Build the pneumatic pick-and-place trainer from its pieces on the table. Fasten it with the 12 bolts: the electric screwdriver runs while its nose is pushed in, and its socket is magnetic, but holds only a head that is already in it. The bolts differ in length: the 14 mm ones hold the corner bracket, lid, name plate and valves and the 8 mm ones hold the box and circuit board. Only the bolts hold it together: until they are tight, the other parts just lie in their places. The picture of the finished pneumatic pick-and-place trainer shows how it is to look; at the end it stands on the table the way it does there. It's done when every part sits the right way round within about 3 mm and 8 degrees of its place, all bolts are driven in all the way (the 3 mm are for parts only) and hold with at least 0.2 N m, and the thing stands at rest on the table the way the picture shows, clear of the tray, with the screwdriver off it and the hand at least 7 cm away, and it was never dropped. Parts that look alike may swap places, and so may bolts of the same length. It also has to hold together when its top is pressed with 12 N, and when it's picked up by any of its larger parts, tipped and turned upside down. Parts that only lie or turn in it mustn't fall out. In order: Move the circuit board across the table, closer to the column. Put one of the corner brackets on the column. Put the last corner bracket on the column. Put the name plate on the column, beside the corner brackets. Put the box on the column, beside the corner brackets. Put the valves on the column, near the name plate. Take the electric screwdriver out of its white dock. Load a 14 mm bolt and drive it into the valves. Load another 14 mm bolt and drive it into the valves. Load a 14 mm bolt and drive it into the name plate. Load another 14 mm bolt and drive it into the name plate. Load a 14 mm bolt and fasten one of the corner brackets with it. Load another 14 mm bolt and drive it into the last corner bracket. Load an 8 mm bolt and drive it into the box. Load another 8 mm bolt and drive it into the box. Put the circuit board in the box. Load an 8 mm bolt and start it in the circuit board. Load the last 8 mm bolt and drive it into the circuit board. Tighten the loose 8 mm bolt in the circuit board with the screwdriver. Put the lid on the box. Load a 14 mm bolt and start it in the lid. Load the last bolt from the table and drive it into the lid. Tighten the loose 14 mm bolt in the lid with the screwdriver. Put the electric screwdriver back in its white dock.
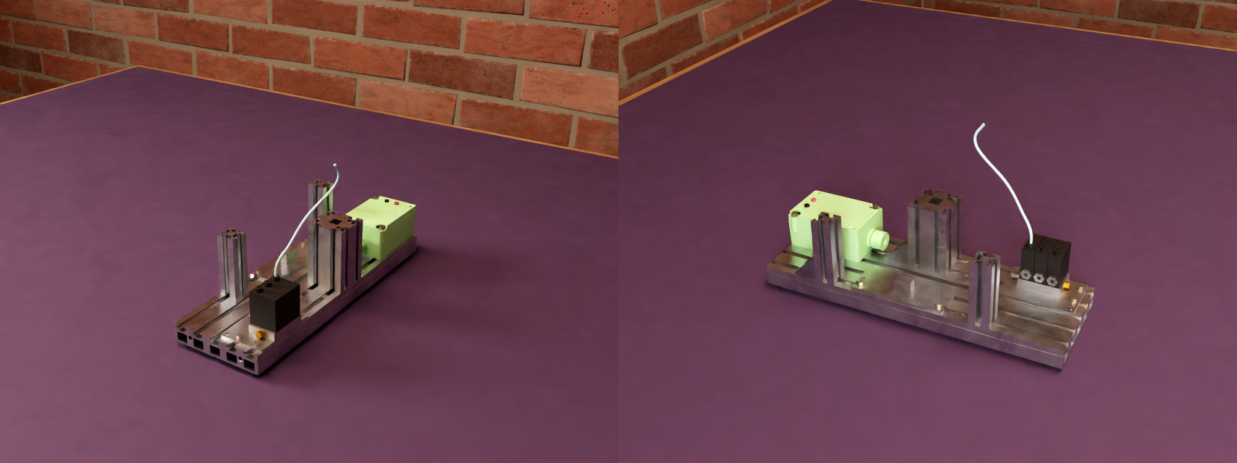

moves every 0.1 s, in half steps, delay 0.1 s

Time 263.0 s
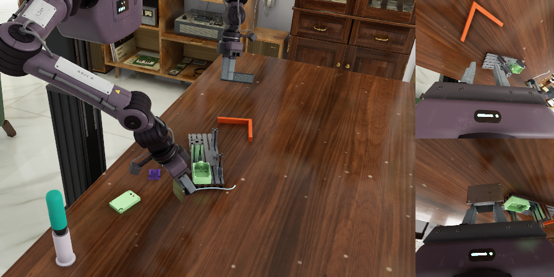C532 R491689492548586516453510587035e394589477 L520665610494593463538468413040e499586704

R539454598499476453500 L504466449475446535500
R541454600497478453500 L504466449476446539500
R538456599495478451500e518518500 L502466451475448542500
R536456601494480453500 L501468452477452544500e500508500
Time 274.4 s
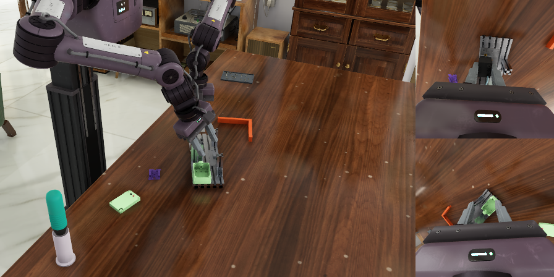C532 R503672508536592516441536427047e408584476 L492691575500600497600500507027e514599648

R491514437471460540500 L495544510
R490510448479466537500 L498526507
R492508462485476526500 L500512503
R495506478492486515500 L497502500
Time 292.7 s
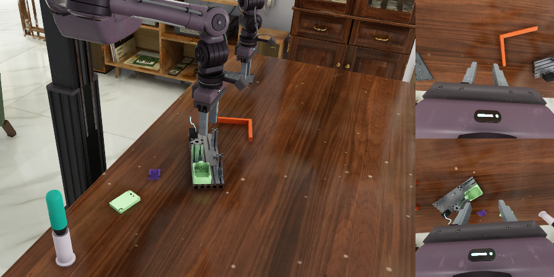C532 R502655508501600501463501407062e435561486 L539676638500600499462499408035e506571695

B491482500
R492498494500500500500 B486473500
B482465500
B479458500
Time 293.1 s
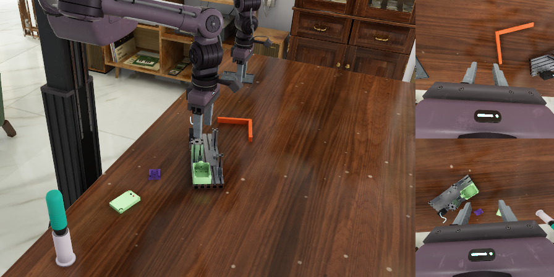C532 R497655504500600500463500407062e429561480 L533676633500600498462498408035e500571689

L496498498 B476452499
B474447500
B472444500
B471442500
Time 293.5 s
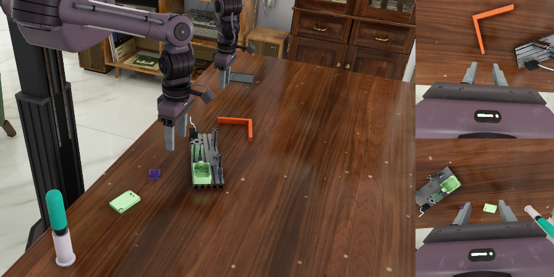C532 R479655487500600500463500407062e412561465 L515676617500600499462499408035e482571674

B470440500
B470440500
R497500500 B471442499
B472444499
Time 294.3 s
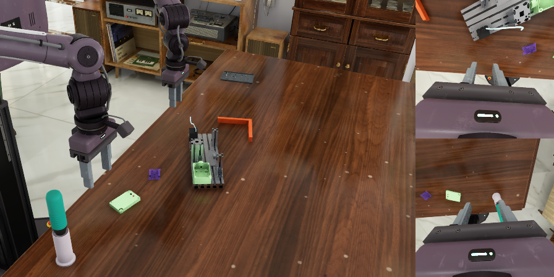C532 R437655449500600501463501407062e371561427 L474675578500600499462499408035e441571636

B486474500
B491482500
B496491500
hold
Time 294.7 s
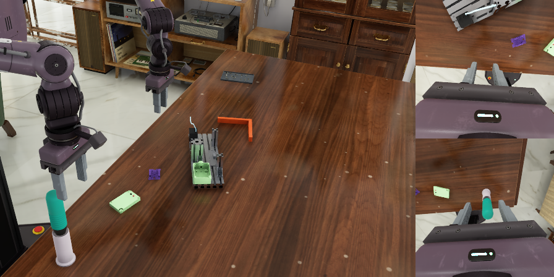C532 R427655440500600501463501407062e361561418 L463675569500600499462499408035e431571627

hold
hold
hold
hold
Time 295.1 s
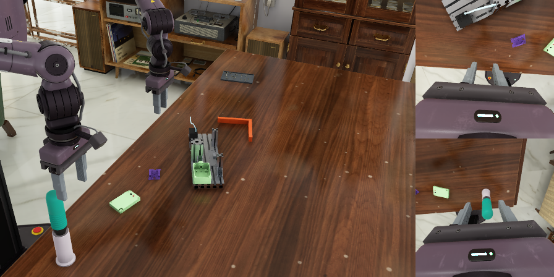C532 R427655440500600501463500407062e360561418 L464676569500600499462499408035e431571626

hold
hold
hold
hold
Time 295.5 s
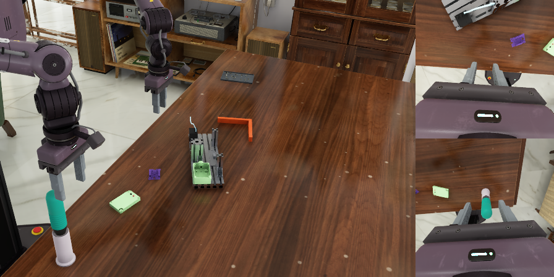C532 R427655440500600501463501407062e360561418 L463675569500600499462499408035e431571626

hold
hold
hold
hold
hold
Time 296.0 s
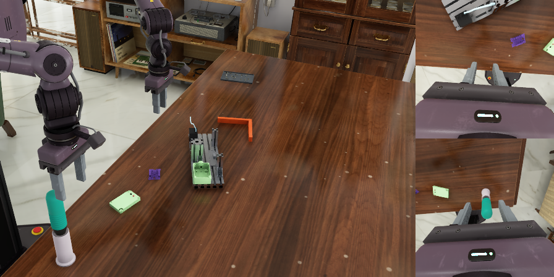C532 R427655440500600501463501407062e360561418 L463676569500600499462499408035e431571626

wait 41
R493498501
R483500504
R469502510
R452504515
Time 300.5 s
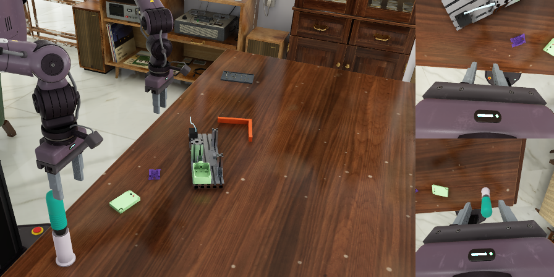C532 R425655441500600501463501407062e359562417 L464676569500600499462499408035e431571626

R445512518
R456530516
R474548509
R489562502
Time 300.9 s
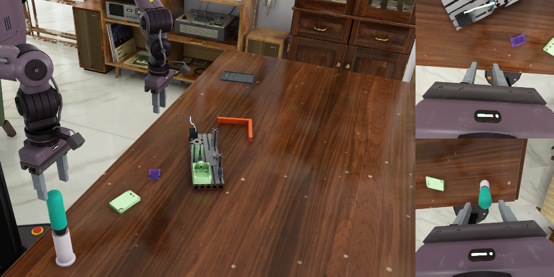C532 R415660444500600500463501407062e353564414 L463675569500600499462499408035e431571626

R499568498
R499564498e521524506
R496554501
R497540503
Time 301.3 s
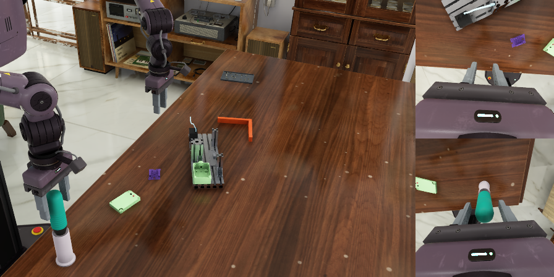C532 R415675444500600501463500407062e356570414 L464676569500600499462499408035e431571626

R497528503
R498522501
R500514500
R500506500
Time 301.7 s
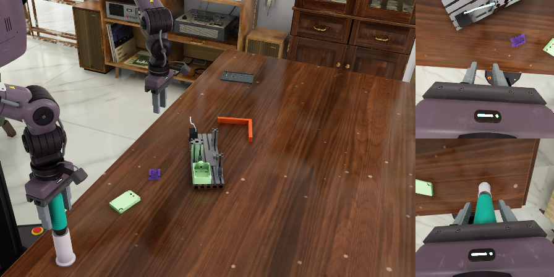C532 R414681444500600500463500407062e358573415 L463676569500600499462499408035e431571627

hold
hold
R496498501500500500460
R497498500500500500460
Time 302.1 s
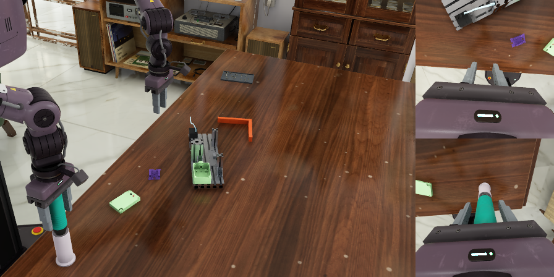C532 R415682444500600501463501407062e358574415 L463676569500600499462499408035e431571627

R497498500502500499460
hold
R498500501500500500460
R498500501500500500460
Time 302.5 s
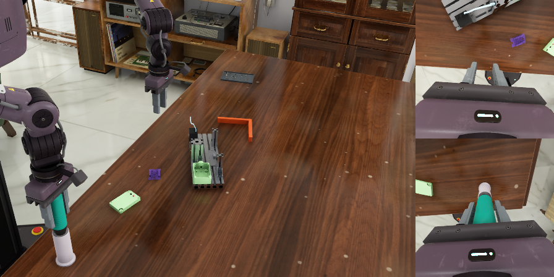C532 R414682444500600501463501407037e358574414 L463676569500600499462499408035e431571627

R498500501500500500490
R498500501500500500490
R498500501500500500490
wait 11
R498496501
R497488500
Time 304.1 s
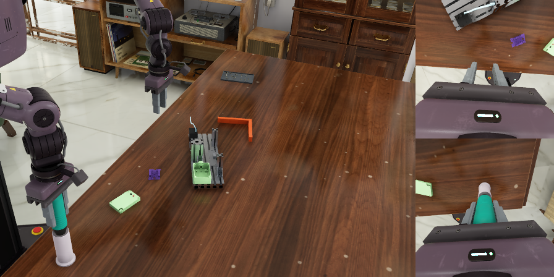C532 R414682444500600501463501407036e358574415 L463676569500600499462499408035e431571626

R497476500
R498464501
R498456501
R498450501
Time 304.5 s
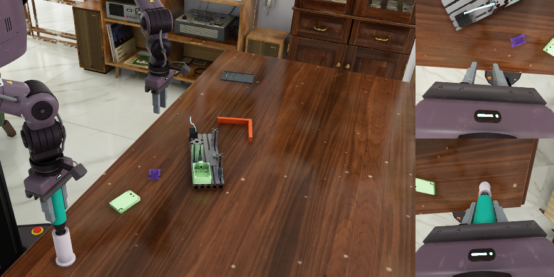C532 R415676444500600501463501407036e357572414 L463676569500600499462499408035e431571627

R498444501e493472501
R498432501
R497428500
R500434500
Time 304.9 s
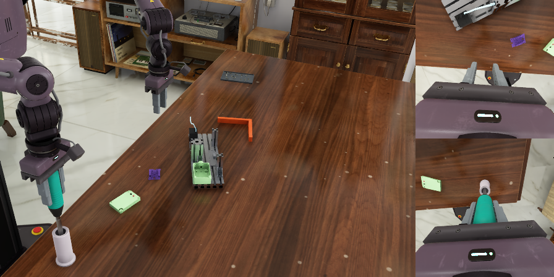C532 R415663444500600501463501407036e354566414 L464676569500600499462499408035e431572627

R500448500
R500466500
R499480498
hold
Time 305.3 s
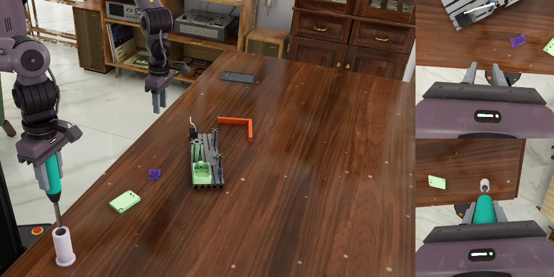C532 R415654444500600501463501407036e351562414 L463676569500600499462499408035e431572627

hold
hold
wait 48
L498498501500500500474
R499498496 L499500508
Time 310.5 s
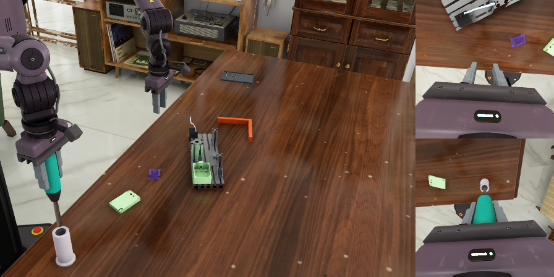C532 R415654444500600501463501407036e351562414 L463676569500600499462499408035e431572627

R504504489 L498502520
R510514475 L498510544
R520522459499500498500 L500516568
R525528447 L500520587e464522550
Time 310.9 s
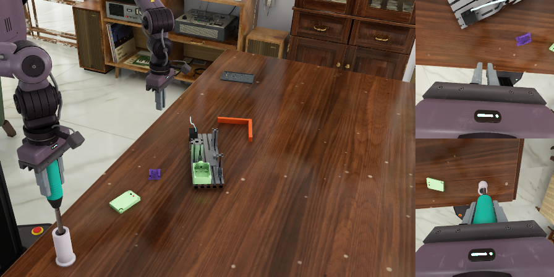C532 R417656440500600501463501407036e352563414 L464677576500600499462499408009e429572630

R529534441e524510506 L500522595
R525532447 L499526601e455526549
R521524453e522508507 L502528601
R512516468 L499528601e462518535
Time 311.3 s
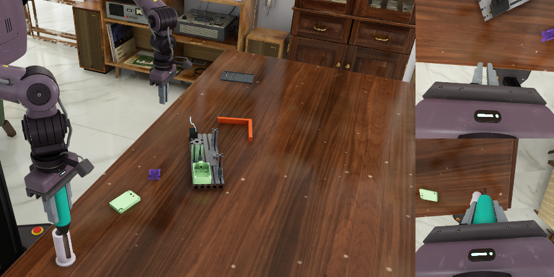C532 R423665428500600501463501407036e355566414 L464684597500600499462499408009e419577642

R509504479e515498505 L501524597
R499504490 L497530598e468518525
Re508498503 L501524594
L498526596e478512514
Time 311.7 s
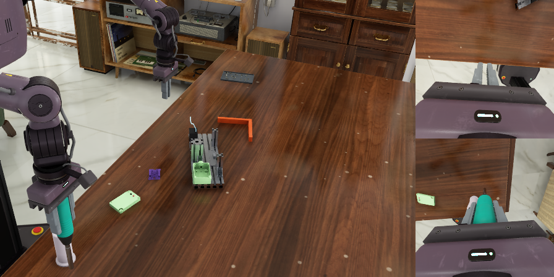C532 R425667423501600501463501407036e356567415 L465690619500600499462499408009e410580649

Re508496503 L500522595
L496522585
L499516569
L497516552
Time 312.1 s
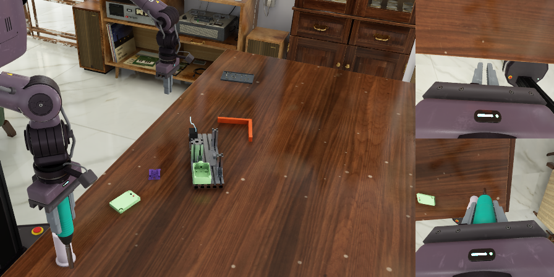C532 R425666424501600500463501407036e357567415 L465695639500600499462499408009e406580651

L500508531
L497502515
L498498504
hold
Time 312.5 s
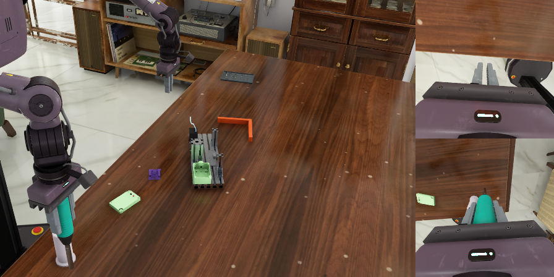C532 R425666424501600501463501407036e357567415 L465697645500600499462499408009e406581652

hold
hold
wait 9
B501503500
B503510500
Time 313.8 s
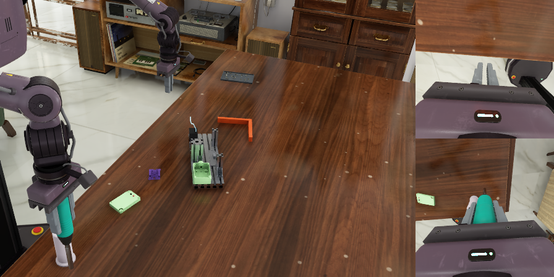C532 R425666424501600501463501407036e357567415 L465697645500600499462499408009e406581652

B505518500
B508526500
B511533501
B512539501
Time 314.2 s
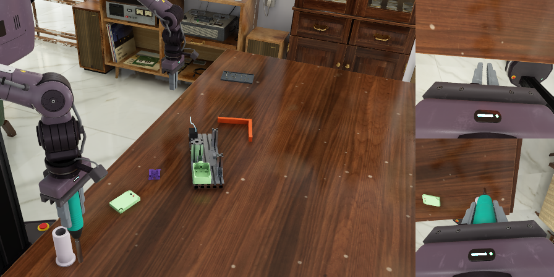C532 R431666430501600501463501407036e361567421 L471697652501600499462500408009e411581657

B514545500
B516550500
B517554501
B517557501
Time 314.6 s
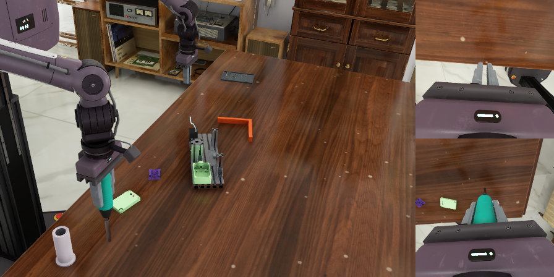C532 R445666448501600501463501407036e375567437 L485697670500600499462499408009e424581673

B518559501
R497496503 B518559501
B518558501
B518557500
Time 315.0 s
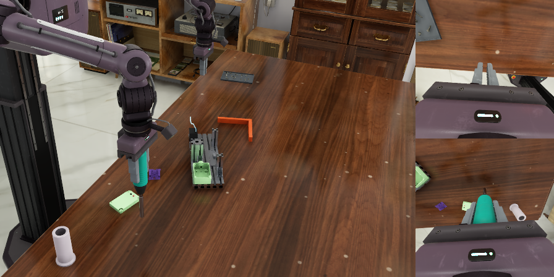C532 R462666470501600500464501407036e392567458 L501697692500600499462499407009e440581695

B517555500
B516551500
B515547501
B513541501
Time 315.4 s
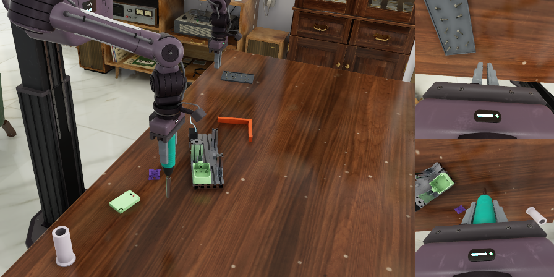C532 R478666490501600500464501407036e407567478 L517697712500600499462499407009e456581715

B511535500
B509528500
B506520500
B503513500
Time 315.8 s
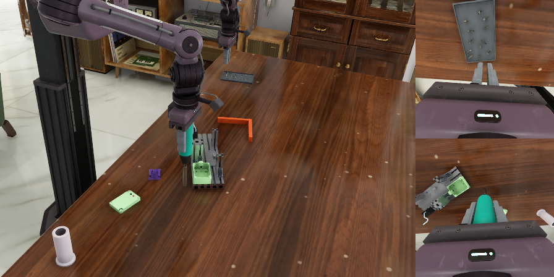C532 R488666502500600500464500407036e418567491 L526697724500600499462499407009e466581729

hold
hold
hold
hold
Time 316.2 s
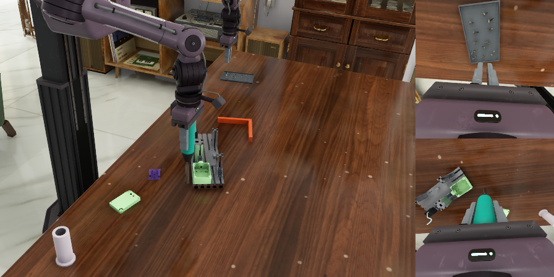C532 R488666503501600501464501407036e420567494 L527697725500600499462499407009e468581732

L500500503
hold
hold
hold
